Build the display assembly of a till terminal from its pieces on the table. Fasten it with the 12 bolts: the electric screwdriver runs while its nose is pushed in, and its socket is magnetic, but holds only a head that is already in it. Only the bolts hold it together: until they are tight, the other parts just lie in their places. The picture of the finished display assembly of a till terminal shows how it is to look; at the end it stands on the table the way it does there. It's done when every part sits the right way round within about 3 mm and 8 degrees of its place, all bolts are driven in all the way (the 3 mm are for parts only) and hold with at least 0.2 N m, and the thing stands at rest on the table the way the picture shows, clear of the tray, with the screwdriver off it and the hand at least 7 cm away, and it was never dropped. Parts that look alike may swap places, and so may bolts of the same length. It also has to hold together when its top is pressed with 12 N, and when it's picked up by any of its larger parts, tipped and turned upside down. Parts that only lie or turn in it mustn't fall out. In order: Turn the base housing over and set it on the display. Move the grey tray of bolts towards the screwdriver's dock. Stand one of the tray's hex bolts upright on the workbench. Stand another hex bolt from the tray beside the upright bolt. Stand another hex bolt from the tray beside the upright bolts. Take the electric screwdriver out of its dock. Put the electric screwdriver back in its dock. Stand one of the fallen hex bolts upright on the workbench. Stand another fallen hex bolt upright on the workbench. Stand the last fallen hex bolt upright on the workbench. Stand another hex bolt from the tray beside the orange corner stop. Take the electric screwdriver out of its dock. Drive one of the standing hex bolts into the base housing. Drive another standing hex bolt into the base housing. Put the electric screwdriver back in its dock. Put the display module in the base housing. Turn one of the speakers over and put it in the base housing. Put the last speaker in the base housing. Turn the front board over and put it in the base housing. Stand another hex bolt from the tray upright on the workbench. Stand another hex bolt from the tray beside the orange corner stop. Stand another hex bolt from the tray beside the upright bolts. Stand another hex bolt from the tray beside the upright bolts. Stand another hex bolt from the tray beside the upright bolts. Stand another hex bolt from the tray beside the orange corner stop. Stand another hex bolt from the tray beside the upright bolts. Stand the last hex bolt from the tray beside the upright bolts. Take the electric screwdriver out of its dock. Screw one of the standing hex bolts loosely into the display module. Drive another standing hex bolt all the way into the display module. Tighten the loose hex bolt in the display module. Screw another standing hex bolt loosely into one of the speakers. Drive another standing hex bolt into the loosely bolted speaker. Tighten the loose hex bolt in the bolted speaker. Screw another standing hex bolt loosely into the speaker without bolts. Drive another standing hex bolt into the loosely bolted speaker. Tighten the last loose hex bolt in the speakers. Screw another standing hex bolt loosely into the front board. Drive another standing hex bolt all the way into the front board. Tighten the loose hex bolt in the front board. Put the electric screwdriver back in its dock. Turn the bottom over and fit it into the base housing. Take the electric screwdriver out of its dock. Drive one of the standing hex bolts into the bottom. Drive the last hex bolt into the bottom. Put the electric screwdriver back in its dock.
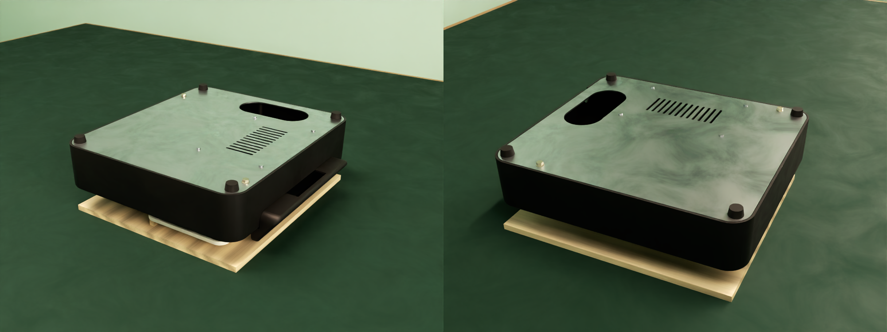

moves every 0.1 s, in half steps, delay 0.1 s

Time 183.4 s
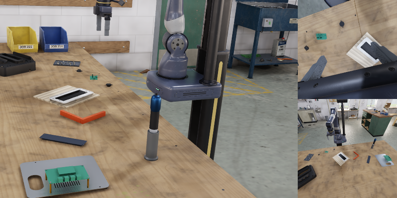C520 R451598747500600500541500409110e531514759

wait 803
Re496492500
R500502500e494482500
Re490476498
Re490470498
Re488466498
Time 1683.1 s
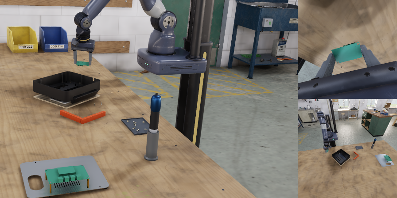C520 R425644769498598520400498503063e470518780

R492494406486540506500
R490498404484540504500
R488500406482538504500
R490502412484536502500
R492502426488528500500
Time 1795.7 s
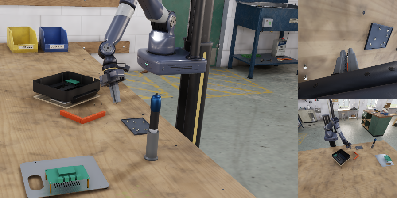C520 R477657673526586456575453453006e485537740

R479500538501450532500
R479500538501448532500
R479500538501446532500
R479500540503446530500
R477500539503446528500
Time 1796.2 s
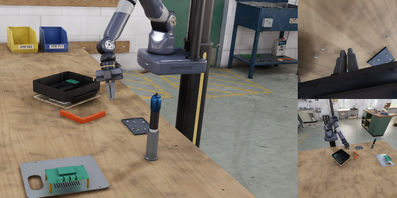C520 R471658683518593468598481498006e485534743

R479504538503450524500
R483512532505458522500
R487518522504470516500
R492524516502480510500
R496522510502490504500
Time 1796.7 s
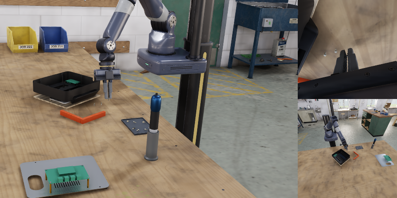C520 R466661691510597476593499536006e485533744

R498516504
R500508502
hold
hold
R500498502
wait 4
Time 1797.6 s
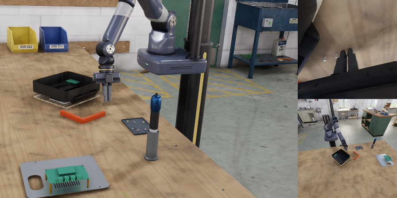C520 R465664692510597478592500539006e484536743

R500500502
R500502502
R500504502
R500504500
R500504500
R502504502
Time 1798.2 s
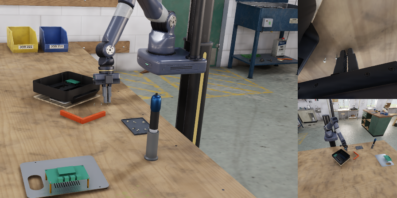C520 R465666691510597478592500539006e483536742

R500504504
R500498502
hold
hold
hold
hold
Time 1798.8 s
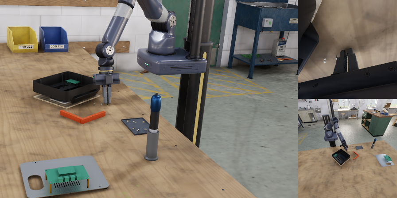C520 R465666691510597478592500539006e483537742

hold
R502498502
hold
hold
hold
hold
hold
hold
R500498502500500500505
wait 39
R500492504
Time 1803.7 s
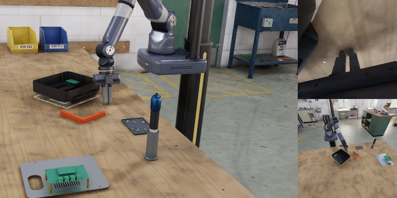C520 R465666691510597478592500539011e483537742

R500484504
R500472502
R498462502
R498456502
R500454502
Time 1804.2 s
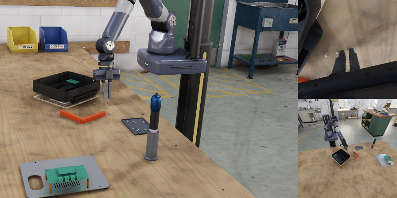C520 R465659692510597478592500539011e484533744

R500464502
R500478502
R500488502
hold
hold
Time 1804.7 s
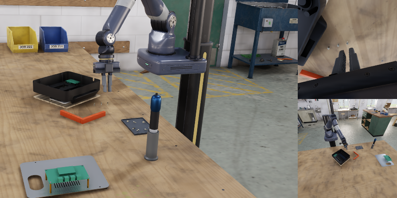C520 R465652691510597478592500539011e487528748

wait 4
B500502500
B500508500
B500516499
B500526499
B501535499
B501542499
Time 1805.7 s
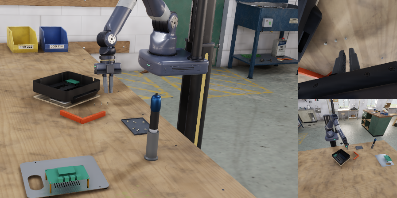C520 R466652687510597478592500538011e489528741

B501550499
B501555499
B501561498
B501565498
B501566498
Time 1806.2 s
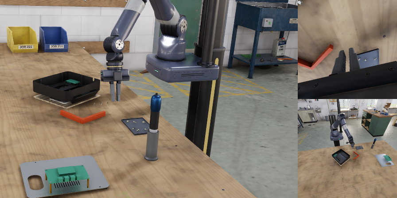C520 R478652660510597477593500538011e500528716

B501569498
B501569498
B501568498
B501564498
B501560498
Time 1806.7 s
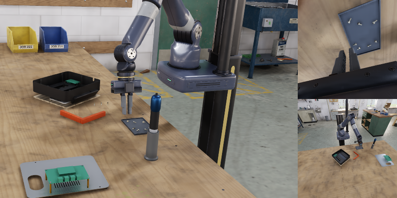C520 R491652626509597478593500537011e514528682

B501555498
B501550499
B501542499
B500534499
B500525499
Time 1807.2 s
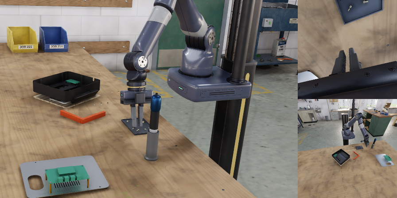C520 R502652599509597478593500537011e524528655

B500517500
hold
hold
hold
hold
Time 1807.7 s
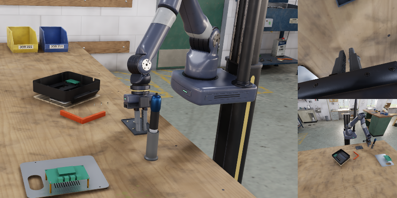C520 R505652592509597477593500537011e527528648

hold
hold
hold
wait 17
R500498506500504498500
R500496510502508494506
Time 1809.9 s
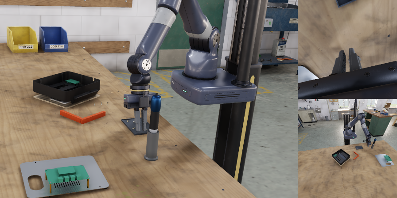C520 R505652592509597478593500537011e527528648

R498496520506518490500
R497496530510530484500
R497496540515538476500
R495496546517546472500
R493498546519548472500
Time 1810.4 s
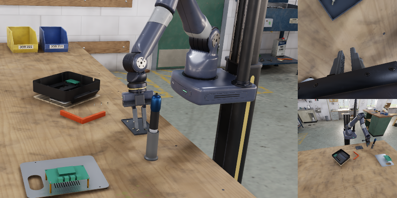C520 R504652599518597482598485515017e524528650

R493498546521548470505
R493498546523550471500
R493498544523550471503
R495498542523546471500
R497498544525546471500
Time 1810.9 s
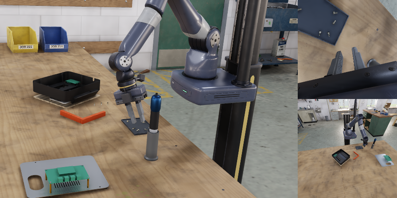C520 R502652611537592488585461464025e516530655

R497498544527546471500
R495500544527544471505
R495500546527544471500
R497498548527544469503
R497498546529544469500
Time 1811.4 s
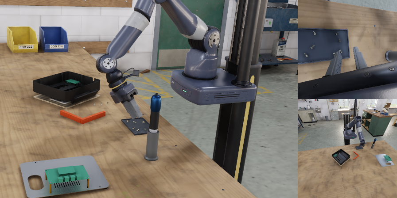C520 R501652622557581489547456424030e507536660

R495496542529542467503
R495494542531540467500
R495494542531538467500
R497494540531538465500
R495500540529536465504
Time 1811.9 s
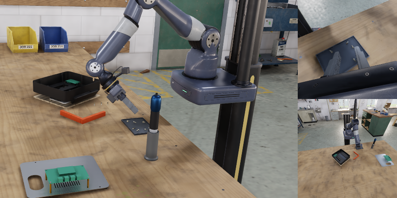C520 R499651634575564483500474403036e496543667

R495506534525528469500
R495510526521522476500
R498512518512514484500
R500512510506506492500
R500508504
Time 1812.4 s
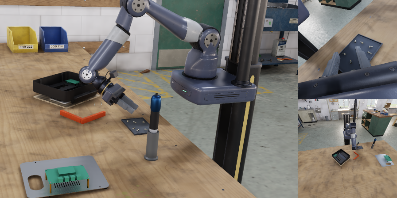C520 R498653642584548475472499404040e488552674

hold
hold
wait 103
R502500502500500500493
R502506500
R504512500
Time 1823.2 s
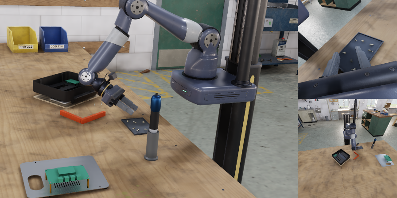C520 R497654642585547475472500404039e488554674

R504520500500502500492
R504528502
R504528502500502500492
R502520500
R500512500498500500494
